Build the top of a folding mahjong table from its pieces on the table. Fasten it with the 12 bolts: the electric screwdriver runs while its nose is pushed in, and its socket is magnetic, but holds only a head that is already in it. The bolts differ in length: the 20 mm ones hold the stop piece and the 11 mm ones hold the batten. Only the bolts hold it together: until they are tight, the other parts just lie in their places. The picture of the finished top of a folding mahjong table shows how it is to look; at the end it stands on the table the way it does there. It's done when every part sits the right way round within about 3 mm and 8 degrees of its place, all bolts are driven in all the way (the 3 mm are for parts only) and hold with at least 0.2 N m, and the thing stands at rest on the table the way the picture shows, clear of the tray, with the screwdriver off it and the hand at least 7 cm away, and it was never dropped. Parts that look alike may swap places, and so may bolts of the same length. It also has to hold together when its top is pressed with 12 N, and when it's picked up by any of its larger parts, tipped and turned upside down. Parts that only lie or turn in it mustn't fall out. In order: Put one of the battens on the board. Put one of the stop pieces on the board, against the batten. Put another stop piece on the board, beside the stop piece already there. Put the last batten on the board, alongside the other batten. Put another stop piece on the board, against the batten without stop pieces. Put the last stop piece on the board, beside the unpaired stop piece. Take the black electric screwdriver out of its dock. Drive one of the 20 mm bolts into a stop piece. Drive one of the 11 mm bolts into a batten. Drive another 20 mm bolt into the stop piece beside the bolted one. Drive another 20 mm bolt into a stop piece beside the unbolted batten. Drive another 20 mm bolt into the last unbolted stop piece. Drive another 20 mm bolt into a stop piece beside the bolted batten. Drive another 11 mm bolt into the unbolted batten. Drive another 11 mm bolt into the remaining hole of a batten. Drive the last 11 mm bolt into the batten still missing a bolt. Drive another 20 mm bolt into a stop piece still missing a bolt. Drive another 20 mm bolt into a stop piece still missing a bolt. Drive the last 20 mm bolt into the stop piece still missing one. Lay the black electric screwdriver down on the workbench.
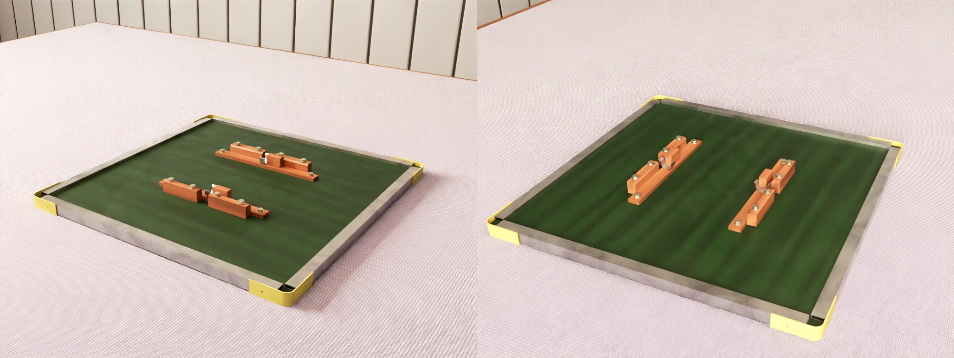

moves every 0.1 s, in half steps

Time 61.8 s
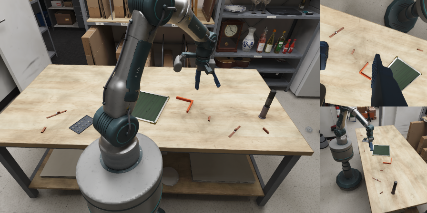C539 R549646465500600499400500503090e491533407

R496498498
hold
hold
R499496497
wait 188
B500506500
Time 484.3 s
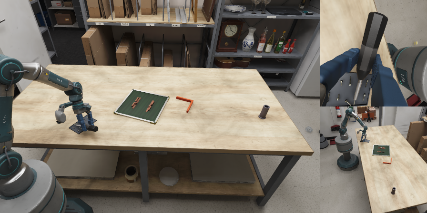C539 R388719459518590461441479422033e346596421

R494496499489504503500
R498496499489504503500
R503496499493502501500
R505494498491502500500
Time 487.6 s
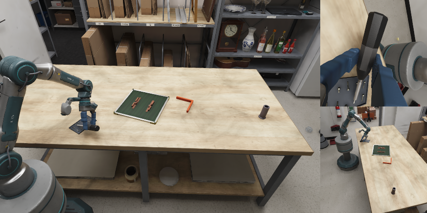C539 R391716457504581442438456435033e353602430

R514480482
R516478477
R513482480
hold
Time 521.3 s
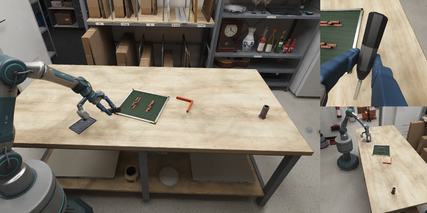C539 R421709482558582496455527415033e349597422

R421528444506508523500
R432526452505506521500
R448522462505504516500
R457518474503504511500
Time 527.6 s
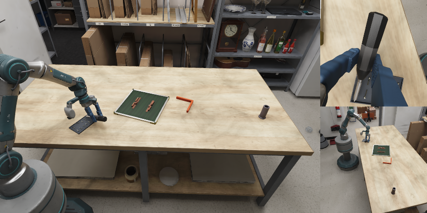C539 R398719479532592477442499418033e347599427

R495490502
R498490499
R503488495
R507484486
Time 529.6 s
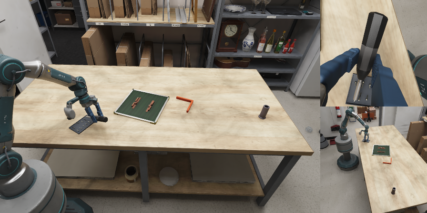C539 R401715473531592477443499418033e347596422

hold
hold
hold
hold
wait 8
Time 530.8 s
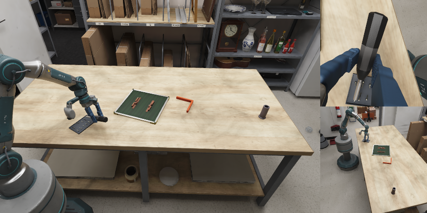C539 R401715473531592477443499418033e347596422

hold
hold
hold
hold
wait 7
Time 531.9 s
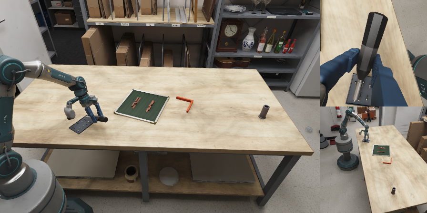C539 R401715473531592477443499418033e347596422

hold
hold
hold
hold
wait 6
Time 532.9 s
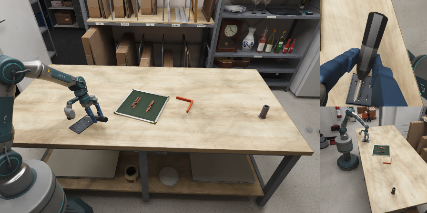C539 R401715473531592477443499418033e347596422

hold
hold
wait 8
R498492499
R500482500
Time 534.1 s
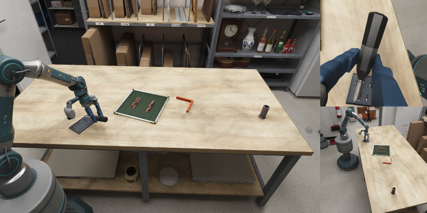C539 R401714474531592477443499418033e347596422

R506468505498496495500
R524454519493488487500
R541448534487482478500
R555446551482476469500
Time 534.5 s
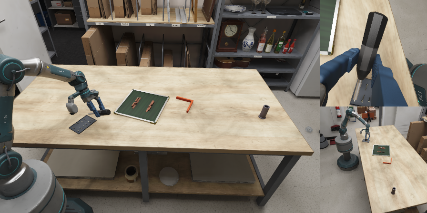C539 R408706479543587475451499413033e346596423

R566448561482470461500
R574450567485468459500
R577454569487470460500
R578458567489470461500
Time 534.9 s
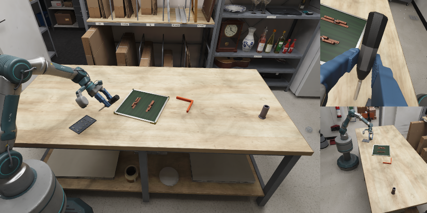C539 R424696493570568478470499404033e347601431

R578462567491470460500
R579462565494470459500
R577460564495470457500
R575462561498468456500
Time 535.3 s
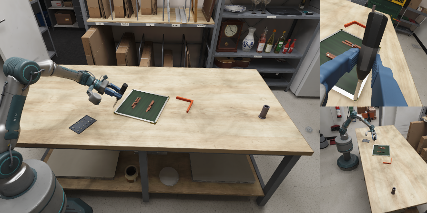C539 R441689507589544492491499400033e350607439

R569468558499466454500
R558472550501466454500
R543478542503466454500
R527486530505470460500
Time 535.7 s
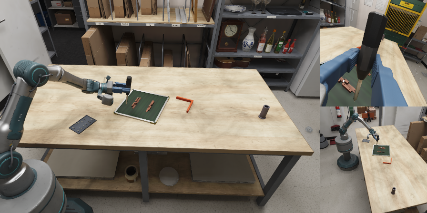C539 R452685518598513515515499401033e356613443

R518494518507476468500
R514504512507482477500
R512514506503488486500
R508516502
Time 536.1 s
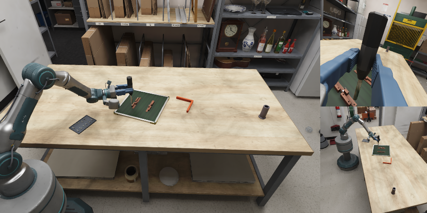C539 R455687520596498526526499404033e361618446

R501514498
hold
hold
R498496499
hold
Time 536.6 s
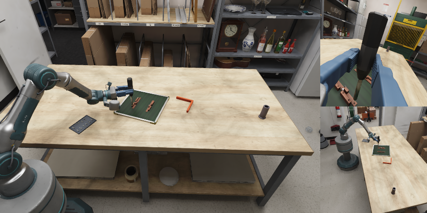C539 R456689520596499526526499404033e362619447

hold
hold
hold
hold
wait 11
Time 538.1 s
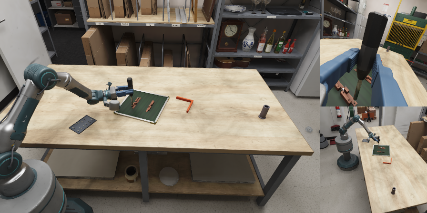C539 R456689521596499526526499404033e362619447

hold
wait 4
R499496497
R500500496
R503504495
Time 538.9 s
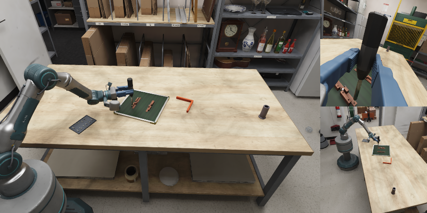C539 R456690520596499526526499404033e362620447

R502508496
R503506499
R501502498
hold
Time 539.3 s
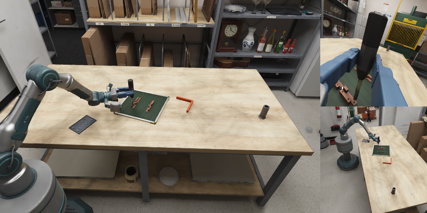C539 R457692520596499526526499404033e363621448

hold
hold
hold
hold
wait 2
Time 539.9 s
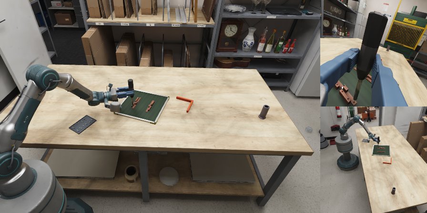C539 R457691520596499526526499404033e363621448

R498498499
R498502499
R496504498
R496502498
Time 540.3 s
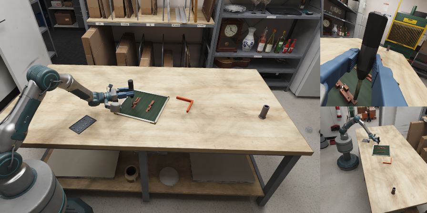C539 R456693520596498526526499404033e363622448

hold
R498498499
hold
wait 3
R499498497
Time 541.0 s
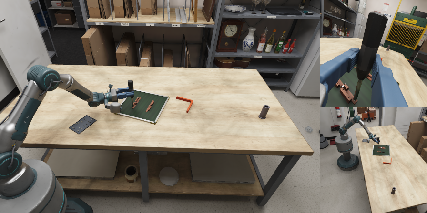C539 R456693520596499526526499404033e363622448

R497500496
R497502496
R497500496
R497502496
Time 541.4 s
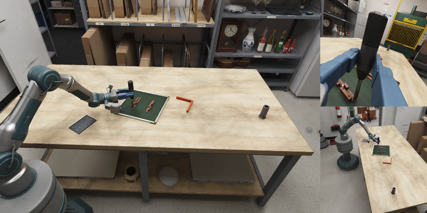C539 R456694520596498526526499404033e364623449

R496504495
R496508495
R497512496
R496510498499500502500
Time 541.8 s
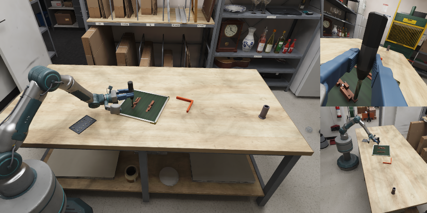C539 R456695520596497526526500404033e364624449

hold
R498506499
hold
R499508497
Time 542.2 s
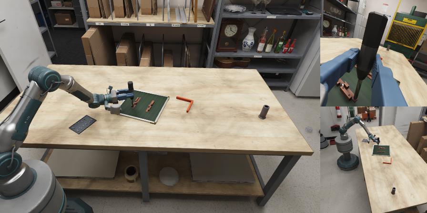C539 R456695520596498526526500404033e364624450

hold
hold
R496508498
hold
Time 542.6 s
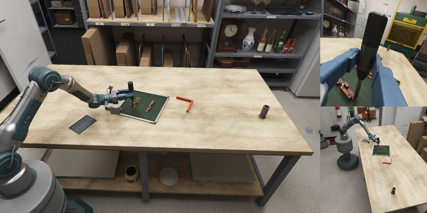C539 R456695520596498526526500404033e364624450

hold
hold
R497508496
hold
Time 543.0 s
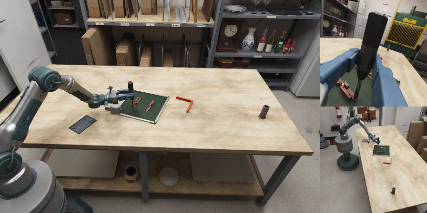C539 R456696520596497526526500404033e364624450

R498508499
R498508499
hold
R496510498
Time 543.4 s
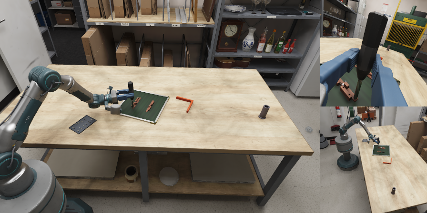C539 R456696520596498526526500404033e364624450

hold
hold
hold
hold
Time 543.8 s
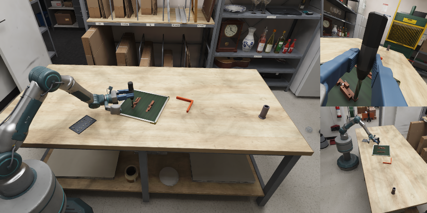C539 R456696520596497526526500404033e364624450

hold
R498508499
hold
hold
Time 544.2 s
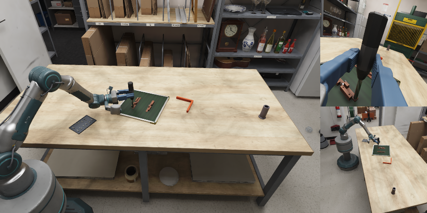C539 R456696520596498526526500404033e364624450

hold
hold
R497506496
hold
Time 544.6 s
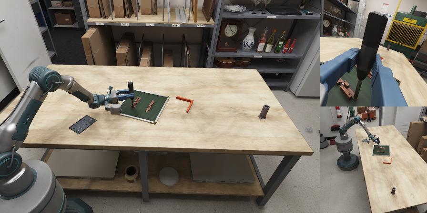C539 R456696520596498526526500404033e364624450

hold
hold
hold
hold
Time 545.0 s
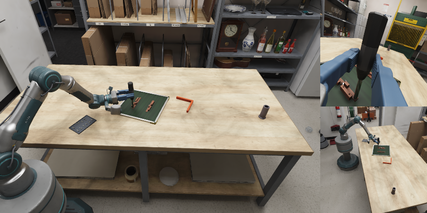C539 R456696520596498527527500404033e365624450

hold
hold
hold
R500498500498500504500
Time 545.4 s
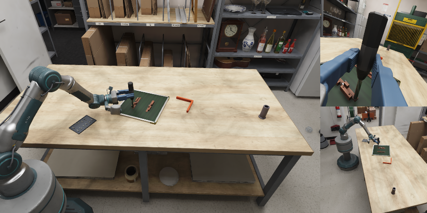C539 R456696520596498526526500404033e364624450

R504494502497500505500
R518496505495500518500
R532506507492500529500
R538508508491500536500
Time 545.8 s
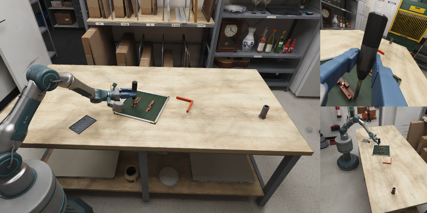C539 R462696521595516526526500403033e364621446

R538514508491500536500
R538516508491500536500
R537516507490500533500
R533512506493500528500
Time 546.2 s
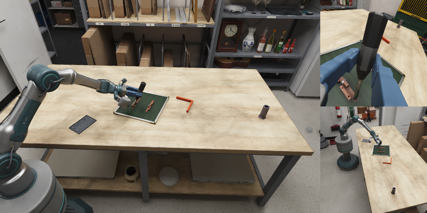C539 R469700523587544523526500403033e367619443

R529508506494500521500
R526500507494500515500
R522490505495498513500
R522478505499498511500
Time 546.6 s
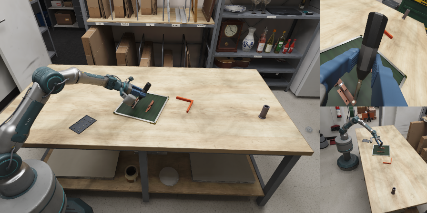C539 R475701525581554521526498403033e371621443

R522472505501500507500
R514480503500500504500
R504488500
R498492499
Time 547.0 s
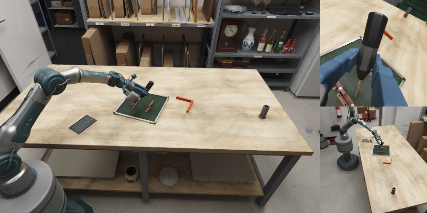C539 R478698525579558521526499404033e373622442

hold
hold
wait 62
R497492496
R493484492502502501500
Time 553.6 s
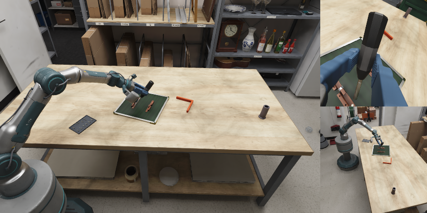C539 R478698525579558521526499403033e373622442

R483478485501506503500
R471482469498512508500
R460494455496520512500
R450506440496526516500
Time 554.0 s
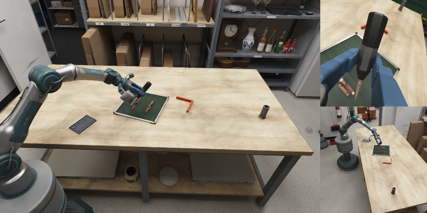C539 R472696518577563512516499401033e370618440

R438512432498528517500
R427512427498528517500
R423512427498526517500
R420512428499524515500
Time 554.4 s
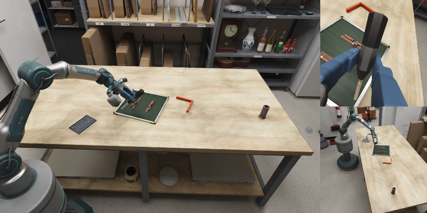C539 R457699504570571497497499400033e364611436

R421514426501522516500
R421514426502520514500
R421512426500520513500
R418512427500520513500
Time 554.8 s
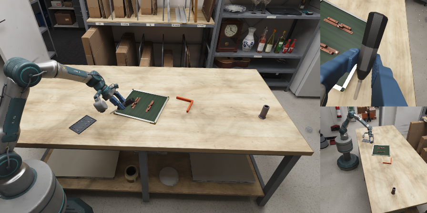C539 R441703489562578488483499401033e357603429

R418512427502520514500
R418512427503520513500
R417512429503520513500
R415512429503520513500
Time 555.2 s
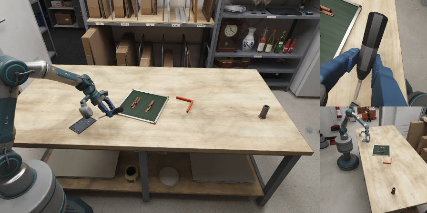C539 R424706474553583482470499405033e351597421

R416514428503520513500
R417514429503522513500
R418516431504522513500
R420516432505524516500
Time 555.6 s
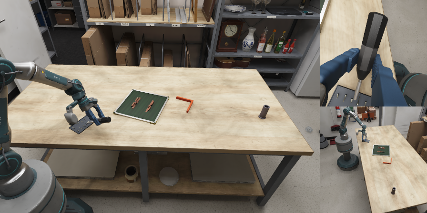C539 R410709462544587478458499409033e344592413

R424516434506524514500
R430516444506522514500
R440516456505518512500
R453514469503512508500
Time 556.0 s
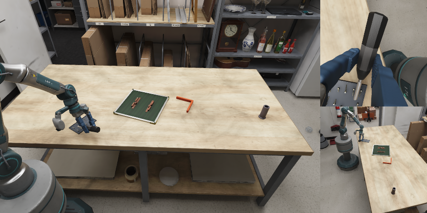C539 R394714450531592476444498418033e340589406

R464512479503508504500
R476512490
R486510497
hold
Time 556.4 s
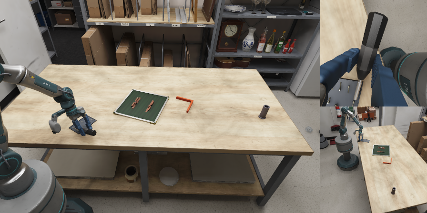C539 R390717448530592476442498419033e339589406

R496498500
hold
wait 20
R496498500
R494500504
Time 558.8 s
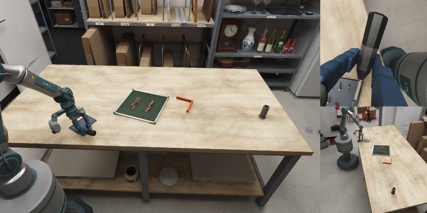C539 R390717448530592476442498419033e339589406

R490502506
R490502506
R490502506
R490504506
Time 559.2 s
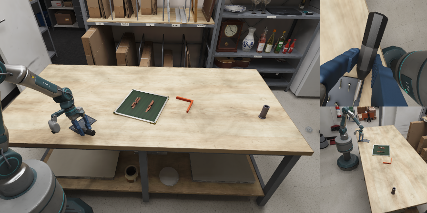C539 R388719450530592476442498419033e339589408

R489504508
R487504507
R491500504
hold
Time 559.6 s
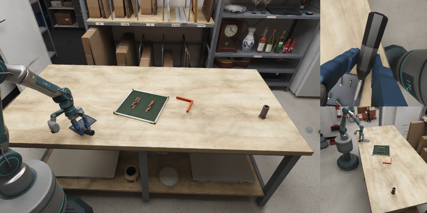C539 R386720452529593477442498419033e339590409

R498498499
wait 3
R498496504499498497500
R495496511499494497500
R492496512498494499500
